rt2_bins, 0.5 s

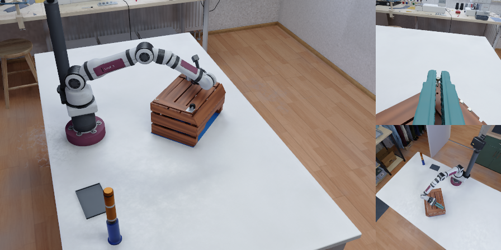R 487 69 209, -7 96 -26, 100 7 -1, 6. Camera -82 -1475 1144, 28 74 -61, 94 -35 2

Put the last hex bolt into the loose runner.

0 128 130 119 131 127 131 255
